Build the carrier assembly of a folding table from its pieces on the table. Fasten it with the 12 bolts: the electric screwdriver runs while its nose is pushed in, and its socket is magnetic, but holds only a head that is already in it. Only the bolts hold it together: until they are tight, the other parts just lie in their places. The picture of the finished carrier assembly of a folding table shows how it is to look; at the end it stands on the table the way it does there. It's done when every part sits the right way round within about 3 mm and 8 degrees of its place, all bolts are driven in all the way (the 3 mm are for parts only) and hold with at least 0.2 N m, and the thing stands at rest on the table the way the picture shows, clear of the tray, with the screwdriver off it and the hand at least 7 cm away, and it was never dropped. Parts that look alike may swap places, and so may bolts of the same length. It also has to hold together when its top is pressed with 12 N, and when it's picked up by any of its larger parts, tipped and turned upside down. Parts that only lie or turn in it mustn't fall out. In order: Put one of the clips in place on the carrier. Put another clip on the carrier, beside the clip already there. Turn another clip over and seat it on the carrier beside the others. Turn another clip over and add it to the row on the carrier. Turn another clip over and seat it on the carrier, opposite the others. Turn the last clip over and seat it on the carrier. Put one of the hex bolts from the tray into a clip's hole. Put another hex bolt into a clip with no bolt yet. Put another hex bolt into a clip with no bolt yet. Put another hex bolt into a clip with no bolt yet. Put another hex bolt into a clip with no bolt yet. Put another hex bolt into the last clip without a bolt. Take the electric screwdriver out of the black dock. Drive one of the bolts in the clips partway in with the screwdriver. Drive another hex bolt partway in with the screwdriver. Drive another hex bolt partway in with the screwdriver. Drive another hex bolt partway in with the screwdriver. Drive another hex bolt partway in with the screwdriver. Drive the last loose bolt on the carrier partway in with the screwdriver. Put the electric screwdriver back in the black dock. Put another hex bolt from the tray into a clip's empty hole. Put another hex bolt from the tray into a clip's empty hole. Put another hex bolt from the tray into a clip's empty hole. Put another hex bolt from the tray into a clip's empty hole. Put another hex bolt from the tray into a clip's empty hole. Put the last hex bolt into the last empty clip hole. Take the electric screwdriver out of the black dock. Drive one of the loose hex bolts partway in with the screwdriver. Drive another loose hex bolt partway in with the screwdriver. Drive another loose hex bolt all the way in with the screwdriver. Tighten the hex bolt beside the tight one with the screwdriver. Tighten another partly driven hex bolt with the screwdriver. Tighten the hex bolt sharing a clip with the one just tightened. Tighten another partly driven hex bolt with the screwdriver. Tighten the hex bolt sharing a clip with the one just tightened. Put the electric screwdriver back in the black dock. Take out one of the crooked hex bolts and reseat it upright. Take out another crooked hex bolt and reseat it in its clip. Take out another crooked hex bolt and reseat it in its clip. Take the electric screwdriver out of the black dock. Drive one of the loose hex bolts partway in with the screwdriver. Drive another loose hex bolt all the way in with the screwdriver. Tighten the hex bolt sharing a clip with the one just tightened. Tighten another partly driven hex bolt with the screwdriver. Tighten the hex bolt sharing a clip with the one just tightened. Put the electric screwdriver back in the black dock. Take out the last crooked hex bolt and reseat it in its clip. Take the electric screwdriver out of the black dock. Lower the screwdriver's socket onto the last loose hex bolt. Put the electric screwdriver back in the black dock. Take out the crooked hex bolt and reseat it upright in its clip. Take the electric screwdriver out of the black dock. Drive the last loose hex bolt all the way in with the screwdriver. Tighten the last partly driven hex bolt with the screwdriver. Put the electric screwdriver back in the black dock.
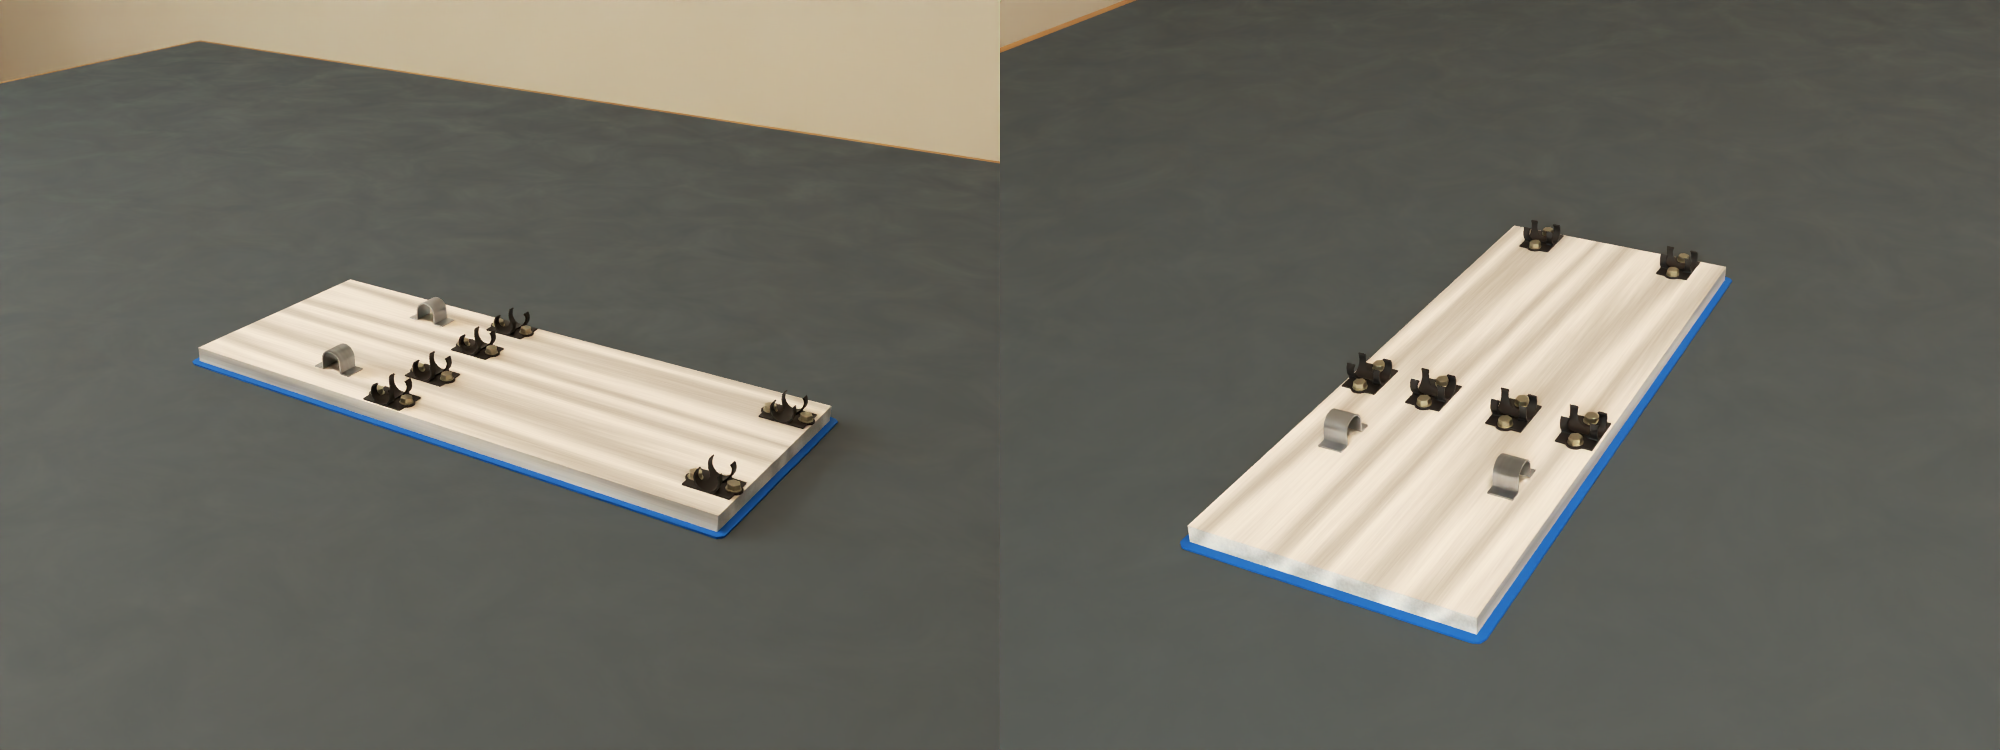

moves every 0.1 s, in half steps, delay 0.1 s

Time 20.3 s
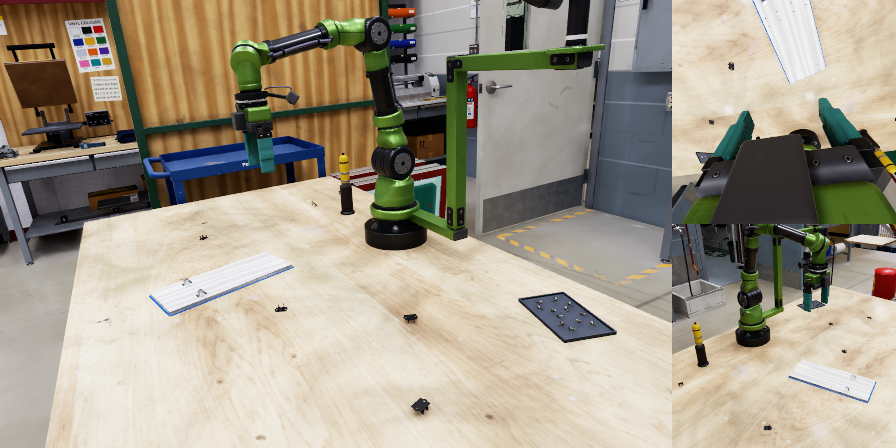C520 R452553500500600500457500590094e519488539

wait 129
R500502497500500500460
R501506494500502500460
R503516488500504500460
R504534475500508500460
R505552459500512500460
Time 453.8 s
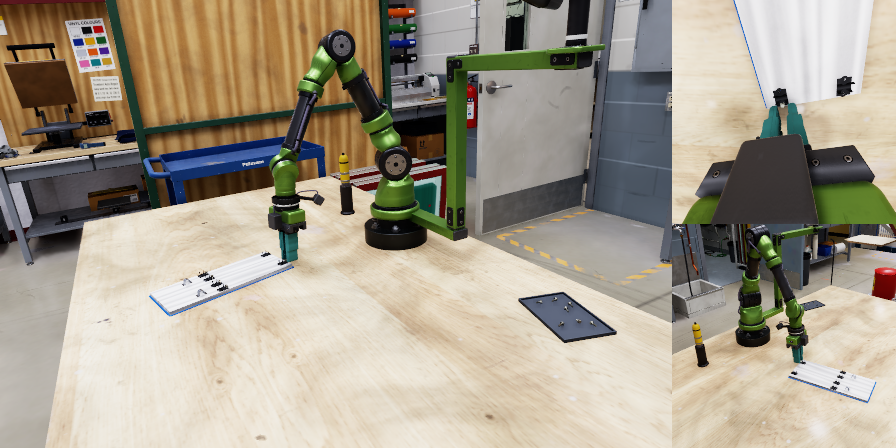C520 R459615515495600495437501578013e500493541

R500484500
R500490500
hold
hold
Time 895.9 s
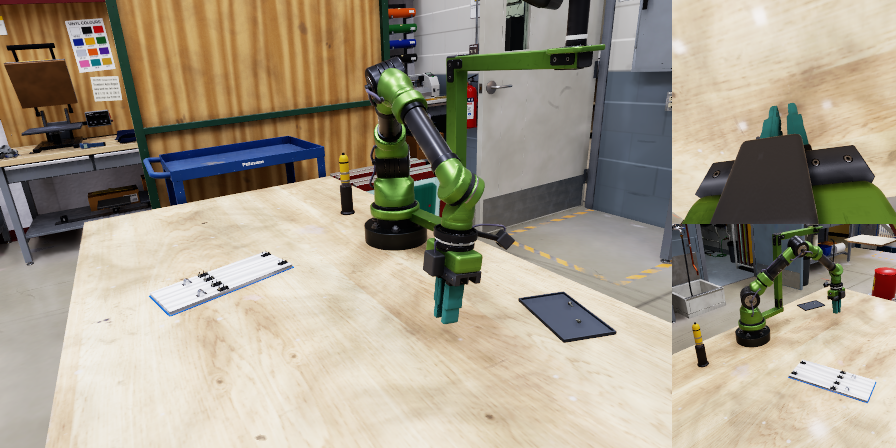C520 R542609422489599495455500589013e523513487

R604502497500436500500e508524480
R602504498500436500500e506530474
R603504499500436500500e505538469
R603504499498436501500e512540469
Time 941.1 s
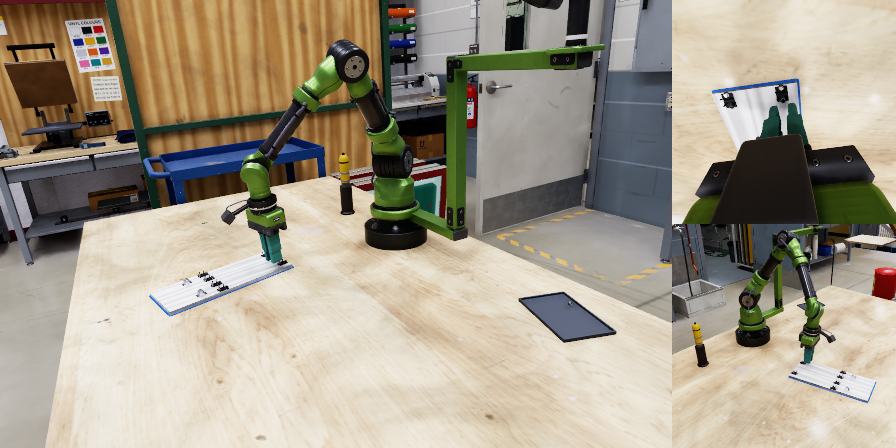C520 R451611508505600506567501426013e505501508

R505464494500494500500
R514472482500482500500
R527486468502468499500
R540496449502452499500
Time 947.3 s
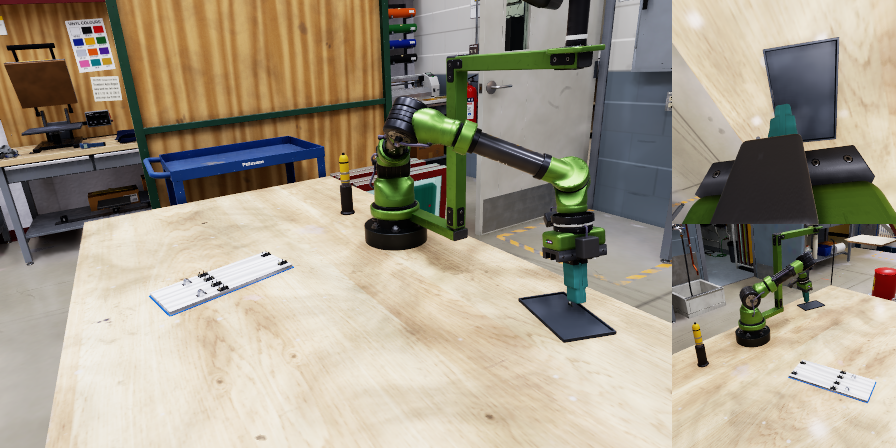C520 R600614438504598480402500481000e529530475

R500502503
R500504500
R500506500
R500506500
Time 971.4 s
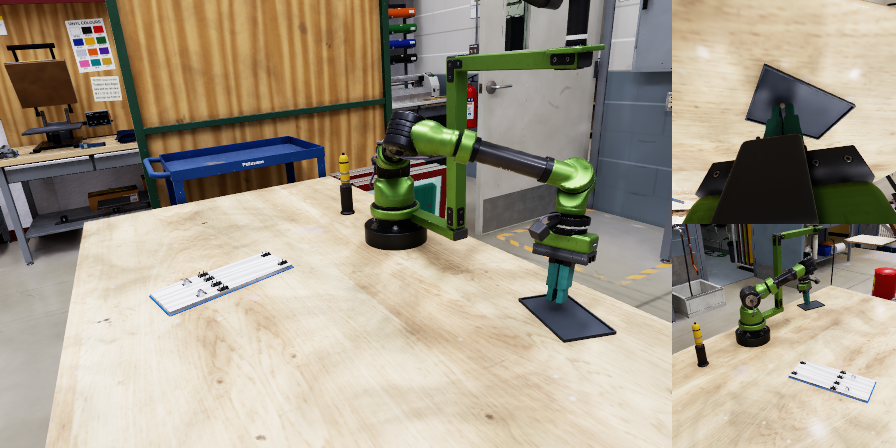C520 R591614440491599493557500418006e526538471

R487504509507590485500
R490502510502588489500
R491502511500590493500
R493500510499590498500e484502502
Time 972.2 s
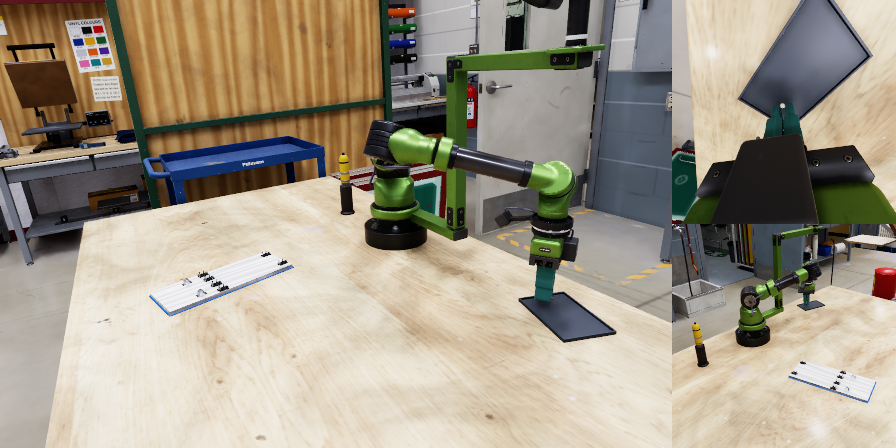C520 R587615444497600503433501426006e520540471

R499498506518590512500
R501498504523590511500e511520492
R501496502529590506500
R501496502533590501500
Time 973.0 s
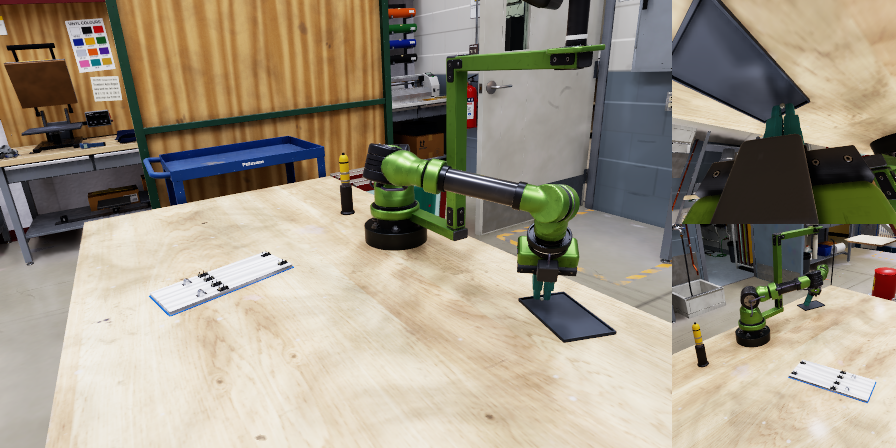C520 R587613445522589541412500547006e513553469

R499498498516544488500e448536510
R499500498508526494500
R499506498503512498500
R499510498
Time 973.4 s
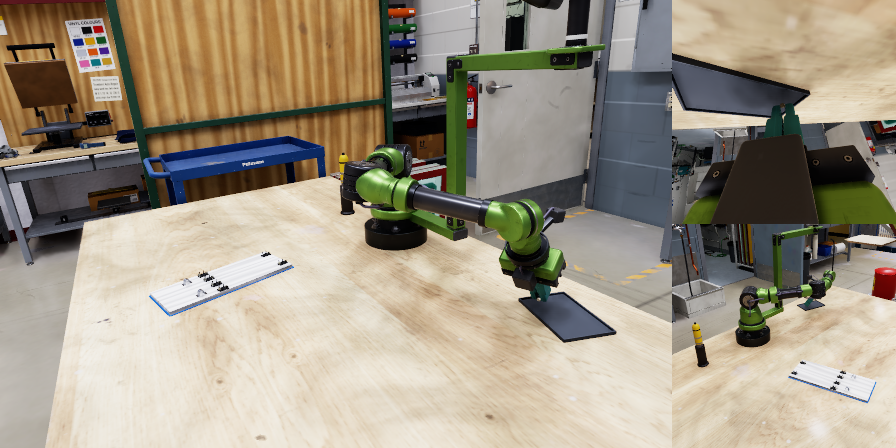C520 R587613444540582541429500570006e505558471

R500512500
R500512500
hold
R500504500
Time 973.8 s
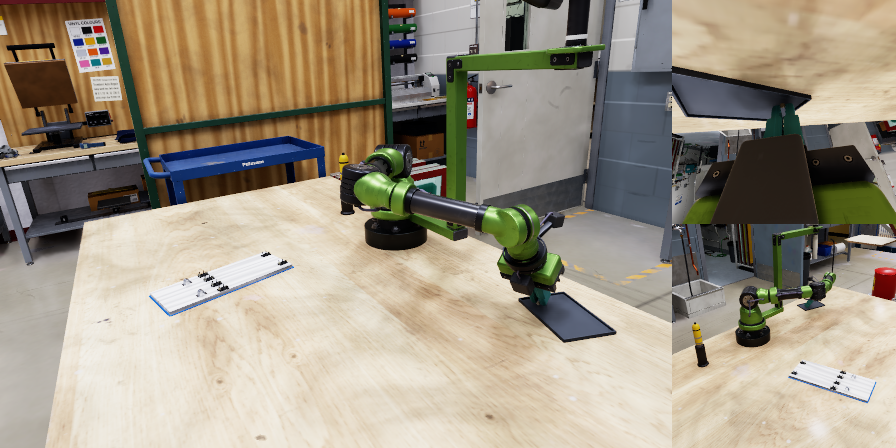C520 R587615444540582541429500571006e505559471

hold
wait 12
R500500500500500500514
R500500500500500500508
hold
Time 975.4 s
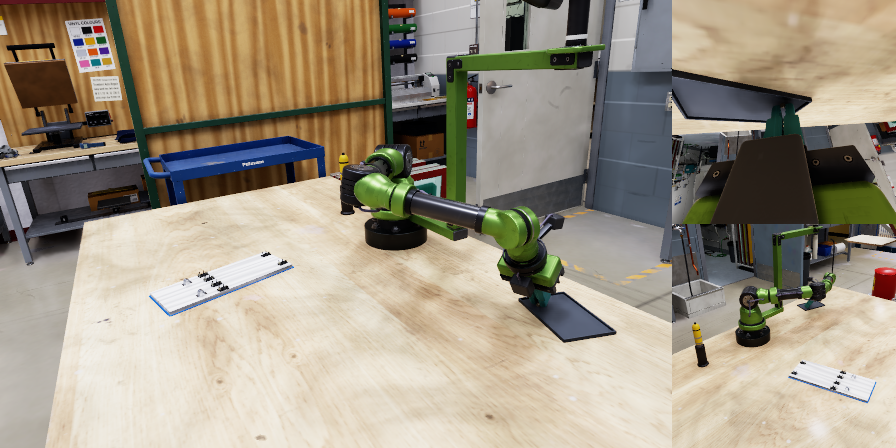C520 R587616444540582541429500571006e505559471

hold
hold
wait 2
R500500500502500499500
R500500500504500495500
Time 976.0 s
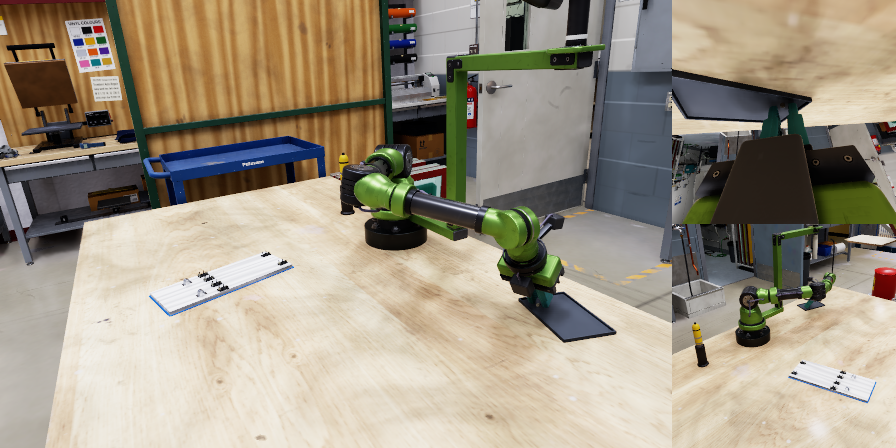C520 R587616444541582541429500571014e505559471

R500498500510500490500
R499498498515500484500
R499498498522500479500
R498498497524500475500
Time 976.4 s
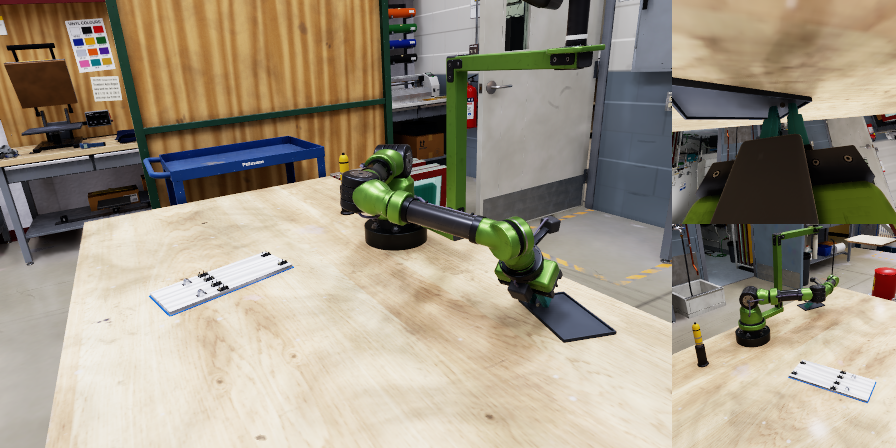C520 R587615444549572549429500571014e505564471

R499496498526500474500
R499496498526502474500
R499498498526502474500
R496498498526500474500
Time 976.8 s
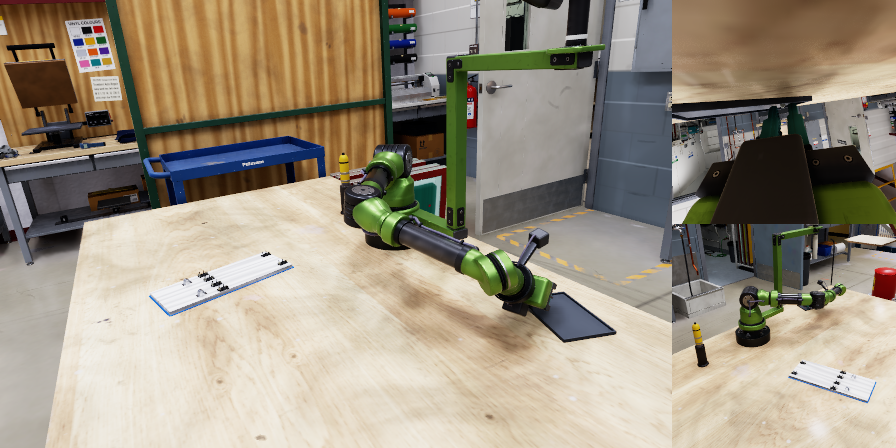C520 R586615443562550560430500571014e506573471

R496500498522500479500
R499500498515500484500
R500498500510500490500
hold
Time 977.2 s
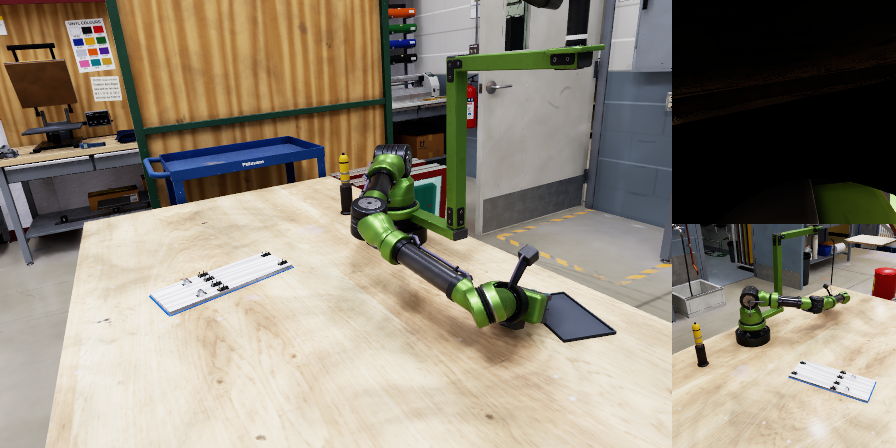C520 R586614443567534566430500571014e509578471

R500500500502500499500
hold
hold
hold
Re525410484
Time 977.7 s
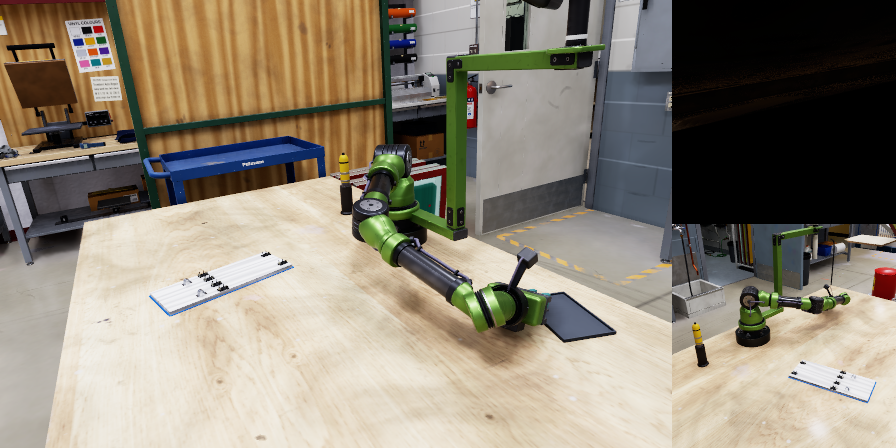C520 R586614443567533566430500571014e509578471

hold
hold
hold
hold
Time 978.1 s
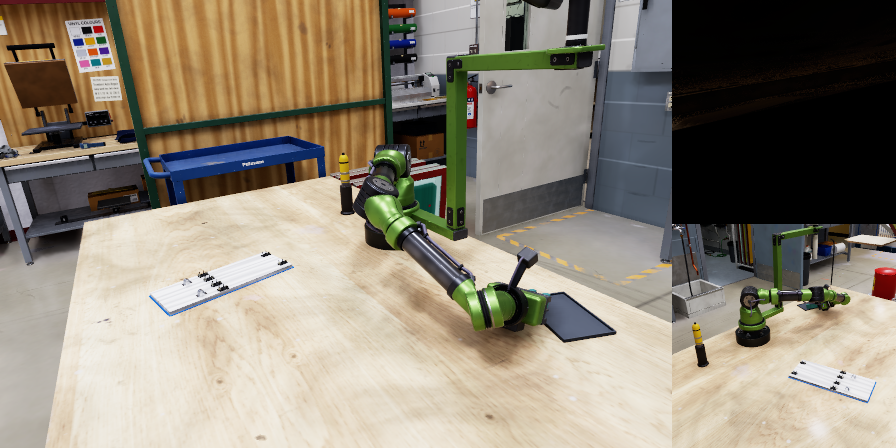C520 R586614443567534566430500571014e512567469

hold
hold
hold
hold
R500500500500500500486
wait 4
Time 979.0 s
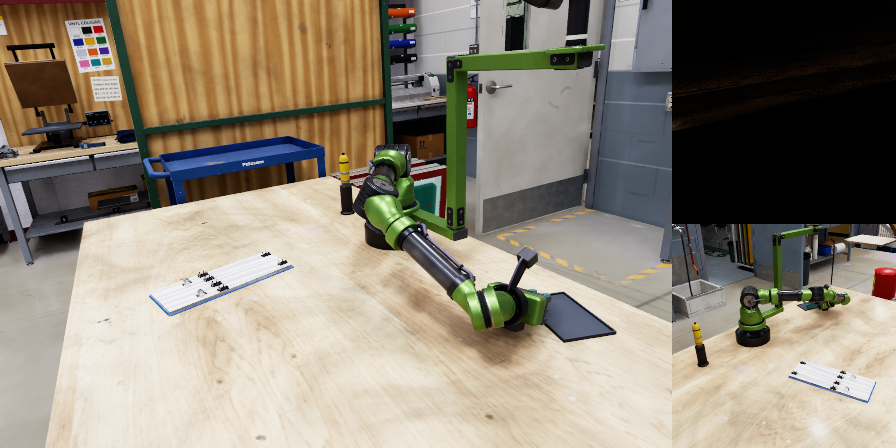C520 R586614443567534566430500571006e512567469

hold
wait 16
R500498500
R500494500
R500484500
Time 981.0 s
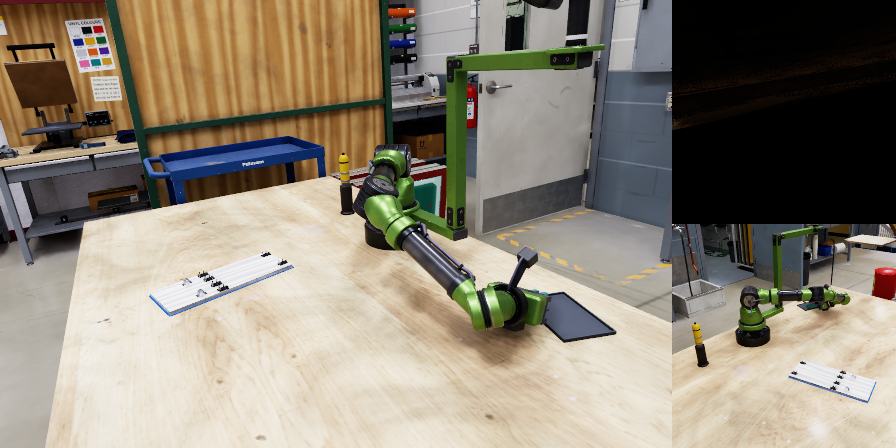C520 R586614443567534566430500571006e512567469

R497472500
R490466503498504501500
R472474503495514504500
R449484505493526507500
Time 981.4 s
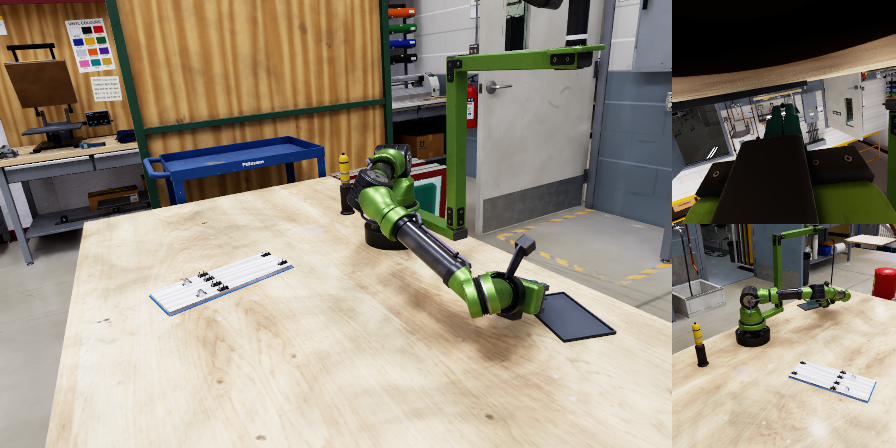C520 R583608443570536562433500574006e506561470

R423492509492540513500
R402496512490550517500
R391500513491554519500e379432602
R389500514492556520500
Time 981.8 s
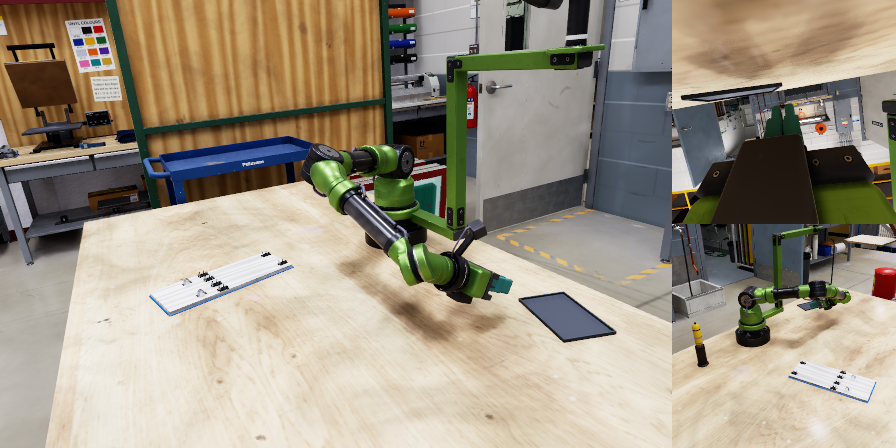C520 R564607446582547533463500593006e480547487

R391500517495556524500
R392500519498556524500e446426616
R396500521499556523500
R399498521502556523500
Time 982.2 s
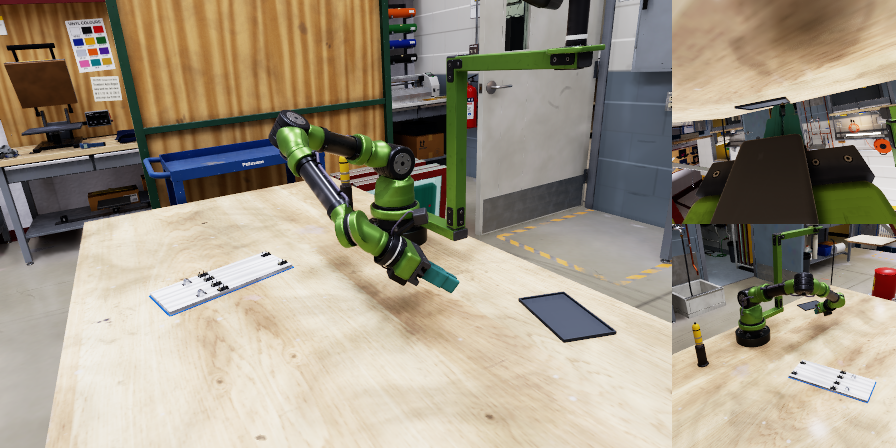C520 R541607449579562497504500600006e467531512

R400498523505556524500
R402500524506556523500
R406500526508556521500
R407500528511558522500
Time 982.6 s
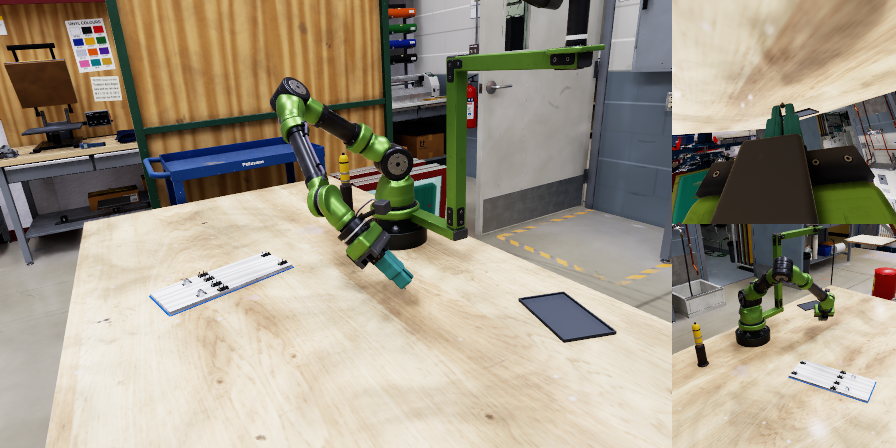C520 R520606455560574470545500589006e471515531

R409500534514558519500e553436553
R409502538516556518500
R412502542517556517500
R414500542519556516500
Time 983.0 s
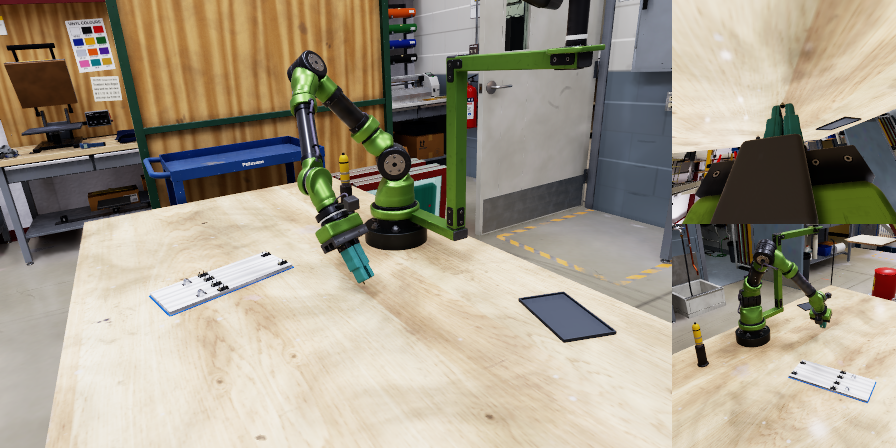C520 R500607463533585459578500562006e484502540

R417500545521556512500
R419500551521558509500
R422502556523558508500
R425502559525556507500
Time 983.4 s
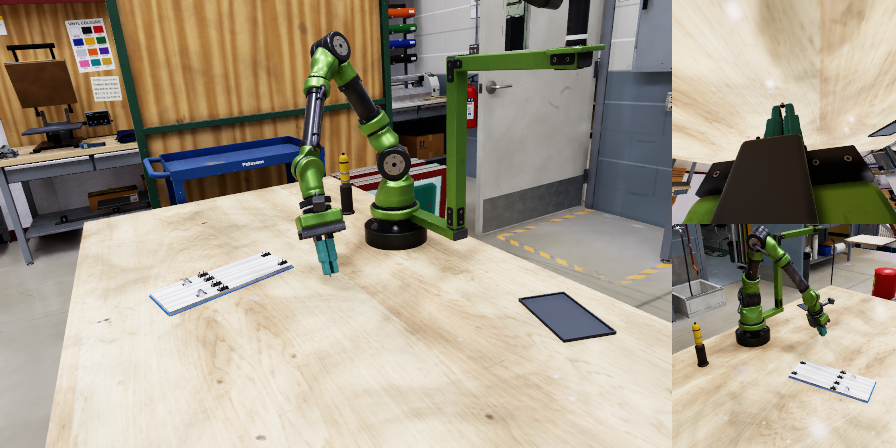C520 R483607474510593464597499523006e498494539

R425500564524556505500
R427500570523558501500
R430502573523558498500e505498494
R429502576524556495500
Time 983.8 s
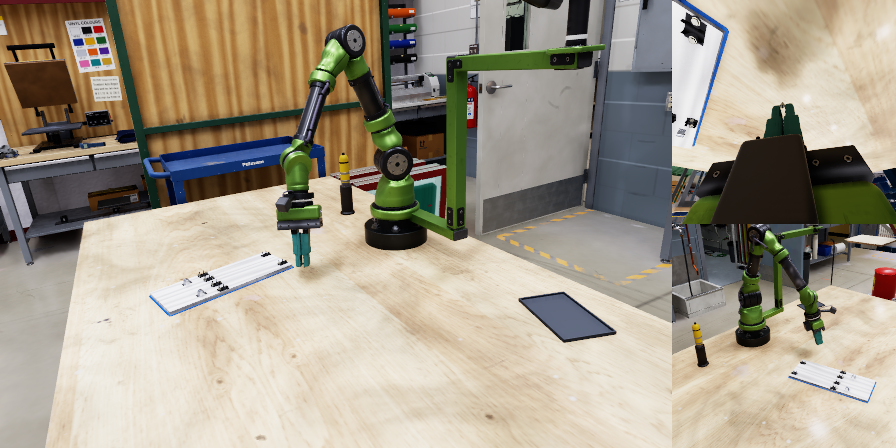C520 R467607488497598479598499481006e504492537

R430502578524556492500
R433500578523558491500
R436500578522556489500
R441502575519552489500
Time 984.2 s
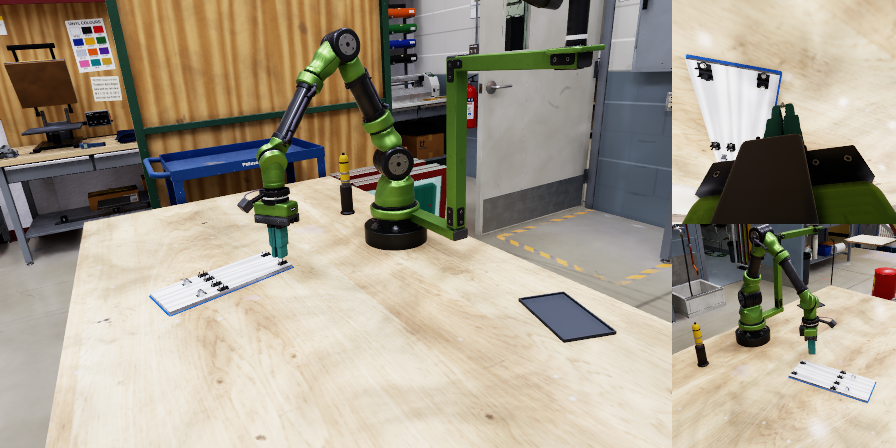C520 R452607505499600497582499442006e499494535

R451504565515544489500
R465506550510534493500
R479512530506520495500
R491516514503508498500
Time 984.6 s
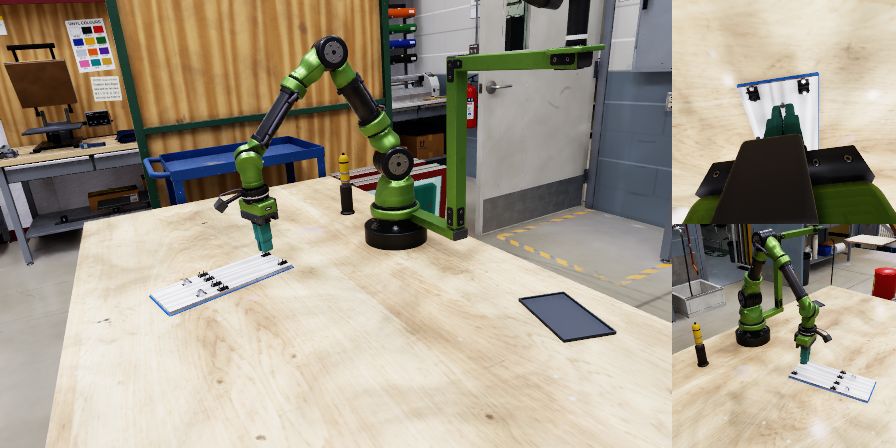C520 R444609516505600504564500423006e493497535

R498516504
R498512501
hold
hold
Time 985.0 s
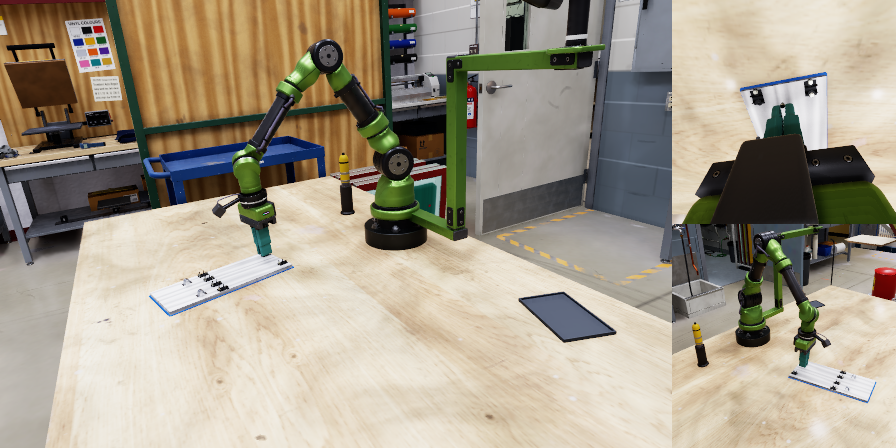C520 R444611516505600505564500423006e491498534

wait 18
R497500502
R493500507
R484502519
R478504528
R477504529500502500500
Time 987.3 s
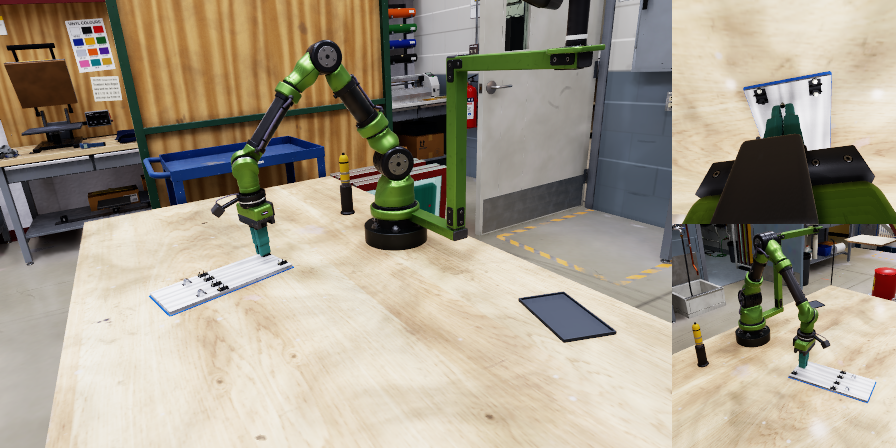C520 R442611519506600505564500423006e489499536

R480504524
R488504514
R493506507
R497510502
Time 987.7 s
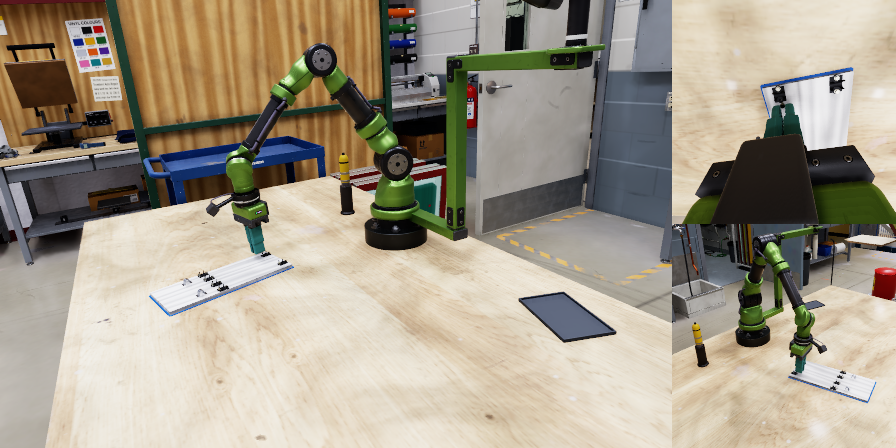C520 R438612523506600505563500422006e487500537

R500512500
R500510500
hold
R500502500
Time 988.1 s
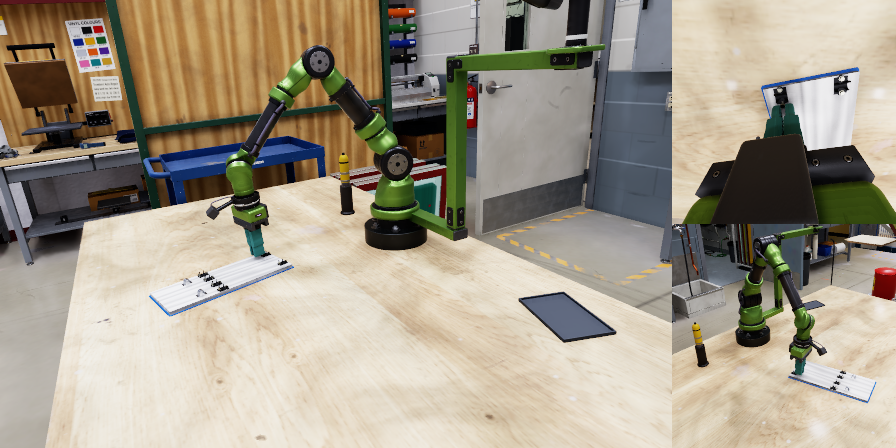C520 R438614524506600505563500423006e486501536

hold
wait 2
Re508500470
hold
hold
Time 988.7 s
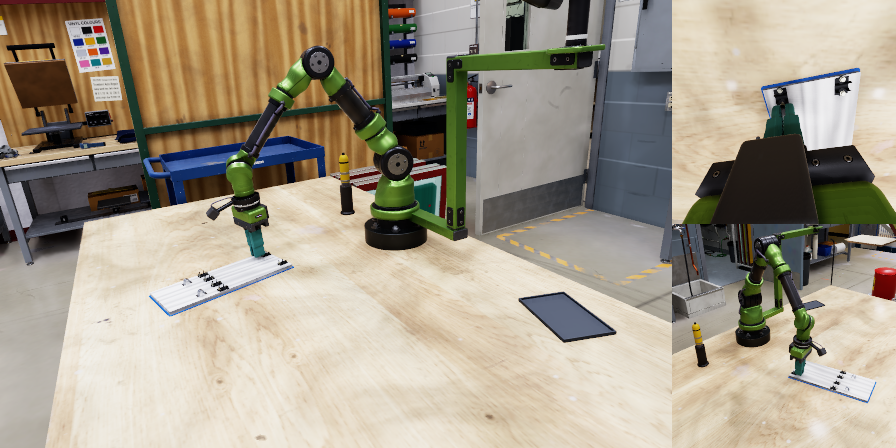C520 R438615524506600505563500422006e487501532

hold
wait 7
R500500500500498500500
R500502500
R500504500
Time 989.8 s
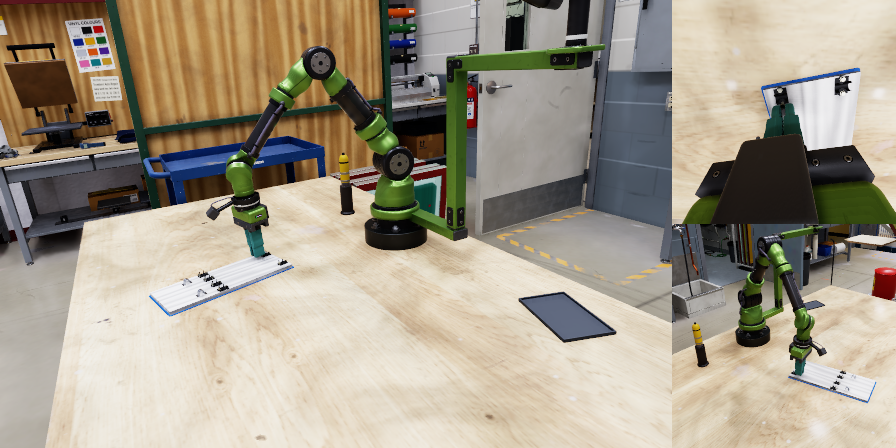C520 R438615524505600505564500423006e487501533

R500504500
R500504500
hold
hold
